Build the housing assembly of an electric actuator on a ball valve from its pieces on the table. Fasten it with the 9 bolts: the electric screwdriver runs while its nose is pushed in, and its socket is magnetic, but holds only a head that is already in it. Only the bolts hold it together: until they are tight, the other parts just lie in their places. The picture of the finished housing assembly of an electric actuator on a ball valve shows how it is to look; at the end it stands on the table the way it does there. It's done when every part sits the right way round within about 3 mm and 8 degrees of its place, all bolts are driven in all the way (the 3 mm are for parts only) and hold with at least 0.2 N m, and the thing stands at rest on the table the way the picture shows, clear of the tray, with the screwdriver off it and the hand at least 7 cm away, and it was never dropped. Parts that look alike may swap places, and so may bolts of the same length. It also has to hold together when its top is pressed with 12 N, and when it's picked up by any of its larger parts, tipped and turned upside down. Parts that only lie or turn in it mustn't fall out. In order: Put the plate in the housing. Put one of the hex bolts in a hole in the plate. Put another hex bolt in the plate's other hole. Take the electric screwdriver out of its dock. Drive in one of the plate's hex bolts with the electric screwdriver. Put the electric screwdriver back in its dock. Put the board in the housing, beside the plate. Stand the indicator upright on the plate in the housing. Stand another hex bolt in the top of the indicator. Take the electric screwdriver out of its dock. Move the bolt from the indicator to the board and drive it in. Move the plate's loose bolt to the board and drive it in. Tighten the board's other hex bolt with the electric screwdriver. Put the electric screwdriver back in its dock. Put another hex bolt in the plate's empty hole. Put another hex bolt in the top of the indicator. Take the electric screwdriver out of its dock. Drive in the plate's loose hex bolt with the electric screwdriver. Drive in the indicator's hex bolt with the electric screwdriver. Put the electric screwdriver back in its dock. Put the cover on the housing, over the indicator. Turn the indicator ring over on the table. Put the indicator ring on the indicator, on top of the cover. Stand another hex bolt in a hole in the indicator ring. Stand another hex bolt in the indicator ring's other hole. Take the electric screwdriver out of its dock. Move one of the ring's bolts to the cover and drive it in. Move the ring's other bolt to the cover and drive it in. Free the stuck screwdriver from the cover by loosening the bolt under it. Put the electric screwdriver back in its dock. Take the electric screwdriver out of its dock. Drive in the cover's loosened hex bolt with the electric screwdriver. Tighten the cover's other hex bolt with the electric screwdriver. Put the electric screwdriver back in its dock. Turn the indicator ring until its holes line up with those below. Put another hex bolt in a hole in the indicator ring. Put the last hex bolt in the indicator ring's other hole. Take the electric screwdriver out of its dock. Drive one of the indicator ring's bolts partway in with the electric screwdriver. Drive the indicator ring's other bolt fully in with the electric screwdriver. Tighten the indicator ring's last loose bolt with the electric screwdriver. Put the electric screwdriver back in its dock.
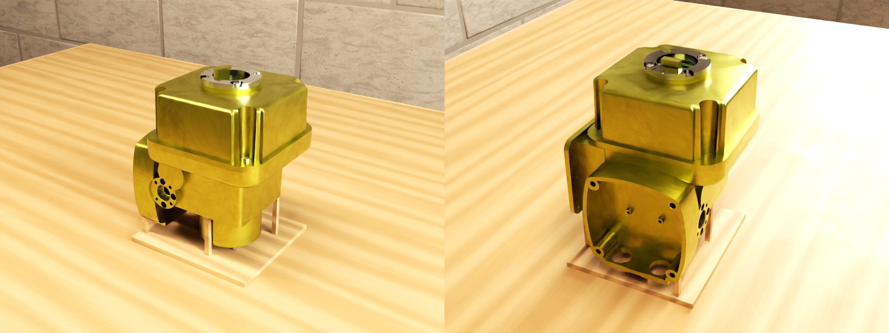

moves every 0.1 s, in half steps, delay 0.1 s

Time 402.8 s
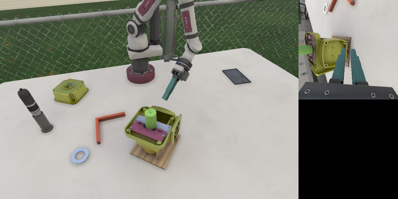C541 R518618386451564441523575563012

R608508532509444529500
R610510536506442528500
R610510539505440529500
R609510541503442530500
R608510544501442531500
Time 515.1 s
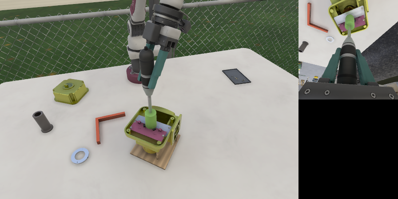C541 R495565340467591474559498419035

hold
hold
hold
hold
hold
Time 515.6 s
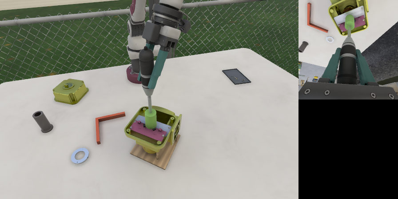C541 R495565340467591474559498419035

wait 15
R497504499
R500500500
R498494501
R496484502
R488474502501502502500
R473470505501506502500
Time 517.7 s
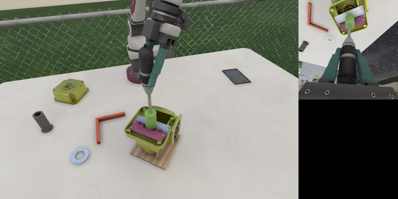C541 R494562341466591474559499419035

R456478510501512502500
R431486519501518502500
R412494527500522500500
R400502529500524500500
R394506530501526502500
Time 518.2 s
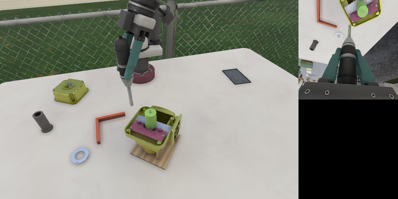C541 R475559345463591480545499411035

R393508529501526502500
R394508528501526502500
R392510527501526502500
R393510529499526503500
R392514531499526503500
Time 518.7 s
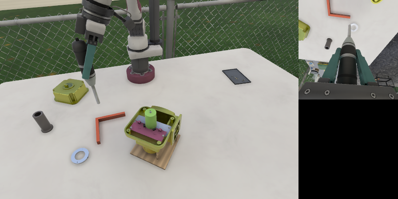C541 R447562352459591489524499403035

R395518532501526502500
R395522532501526502500
R398526530501526502500
R400528529501524502500
R401530526499524503500
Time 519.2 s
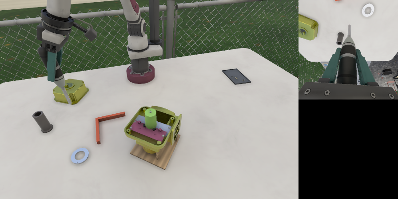C541 R420569360458591500501500400035

R399532527499524503500
R400534529500524500500
R399536527500524500500
R399536523499524503500
R407536521499522503500
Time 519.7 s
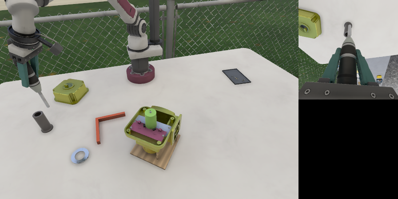C541 R394578367459591509479500402035

R421540518499518503500
R442546515499514503500
R463552511
R484556504
R496560500500502500500
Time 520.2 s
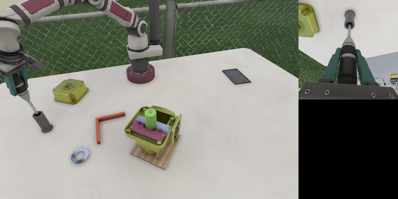C541 R381591371459590513469500405035

R502558499
R503556501
R503550501
R500546500
R500536500
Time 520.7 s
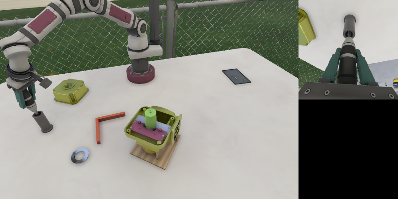C541 R381606371459590514468500405035

R500524500
R500516500
R500512500
R500506500
R498504501
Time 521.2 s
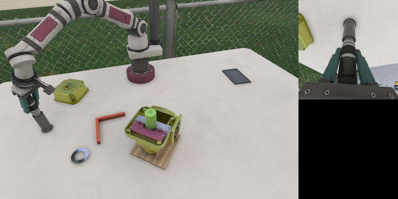C541 R381610371460590514468500405035

R498502501
hold
R498500501
hold
R498500501501500502523
R498502501
hold
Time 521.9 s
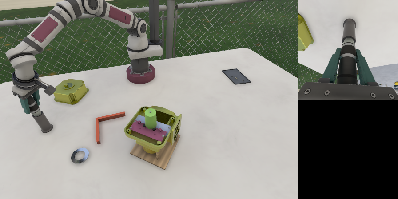C541 R381611371459590513468500405036

hold
hold
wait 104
R504498498
R508498498
R518496495
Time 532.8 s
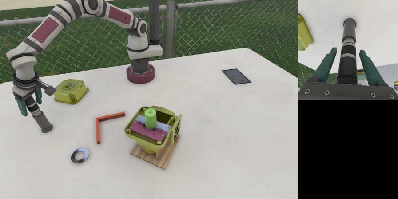C541 R381611371459590514468500405058

R527494490
R537492489
R545490494499500498464
R550492512
R548494531500498496500
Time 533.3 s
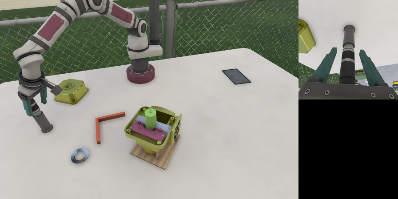C541 R390609369459590513468499405051

R542496557502498492500
R532500580501500490500
R517502595502500487500
R503504603501500486500
R491504605500500484500
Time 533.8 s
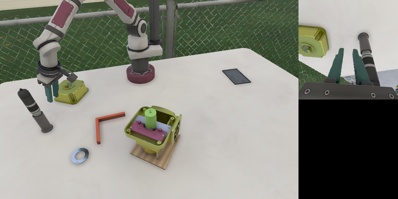C541 R398608387465593513470502405022

R481504604499500482500
R476504602498500483500
R474506598494500485500
R474512591492502486500
R478516580493504488500
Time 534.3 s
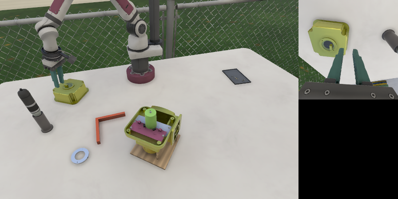C541 R392610413478597508471501404022

R484520559496504493500
R491522539498502496500
R497522520
R500518509
hold
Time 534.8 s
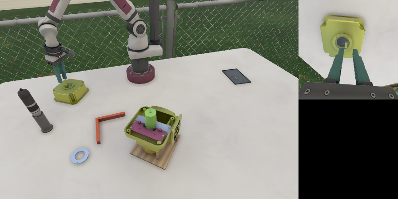C541 R390615424484599504469499405022

R498502501
hold
hold
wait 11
R500504500
R501508502
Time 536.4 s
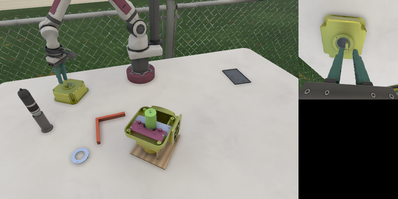C541 R390616425483598505469499405022

R502514504
R500518504
R500522504
R500524504502498499500
R499522503
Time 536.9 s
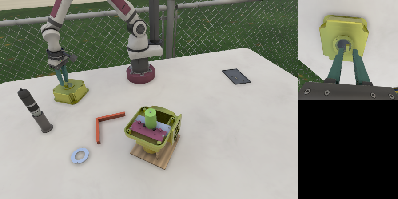C541 R390620425484599505469500405022

R499518503
R501512502
R500508500
hold
hold
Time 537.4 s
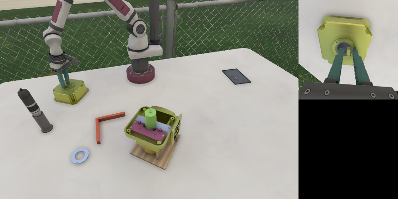C541 R390624426484599505470500405022

R500500500501500502478
hold
hold
hold
hold
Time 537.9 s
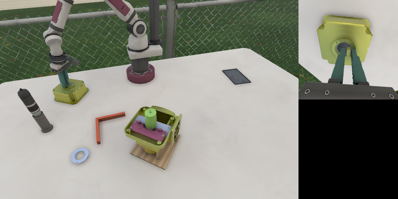C541 R390624426483598506470500405007

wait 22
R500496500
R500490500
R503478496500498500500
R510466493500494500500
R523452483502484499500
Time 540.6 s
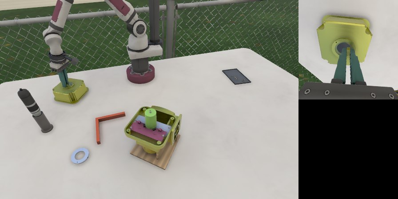C541 R390622425483598506470500404007

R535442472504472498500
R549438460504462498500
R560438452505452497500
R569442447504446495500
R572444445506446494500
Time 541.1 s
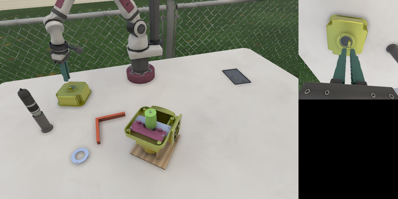C541 R402607416483598504502504400009

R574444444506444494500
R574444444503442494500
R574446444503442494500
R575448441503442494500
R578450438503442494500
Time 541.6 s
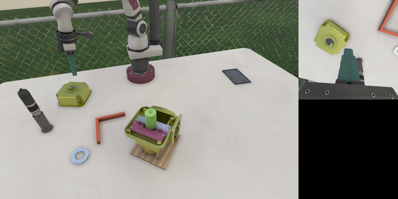C541 R421592402485599500551508414000

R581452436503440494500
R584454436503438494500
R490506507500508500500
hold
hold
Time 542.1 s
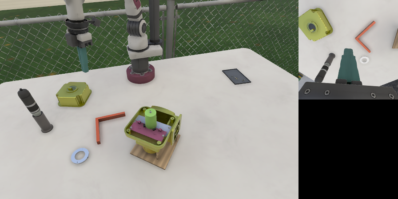C541 R431586394486599498570508429000

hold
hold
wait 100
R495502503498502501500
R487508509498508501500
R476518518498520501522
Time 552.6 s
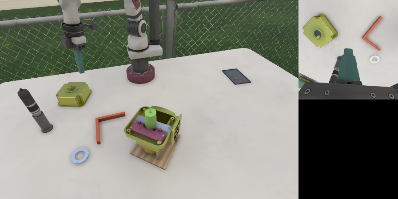C541 R429586395486599497568508427000

R460532531496532502500
R443542542495544503500
R433550552495552503500
R427556558495558503500
R422556558493558504500
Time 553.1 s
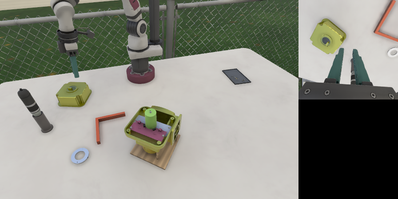C541 R416597405485599499538505408022

R425556554493556504500
R434556550493552504500
R448552542496542505500
R463546529497530504500
R479536516497516504500
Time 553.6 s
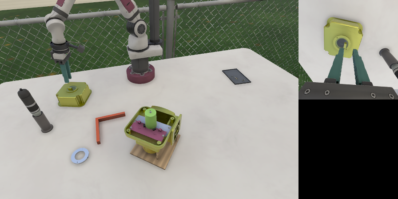C541 R399611418484599501494500400022

R490526507499508503500
R496514502
hold
hold
hold
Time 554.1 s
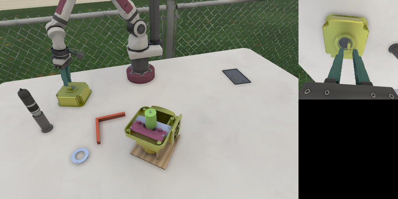C541 R397616419483598501489499401022

hold
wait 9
R500504500
R500510500
R500516500
R499518498
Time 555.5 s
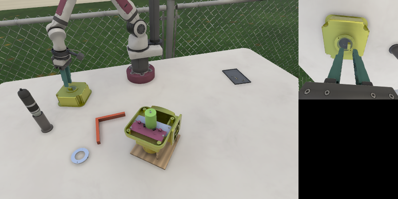C541 R397618419483598501489499401022

R499522498
R500524500501498502500
R500522500
R500516500500500500500
R500512500
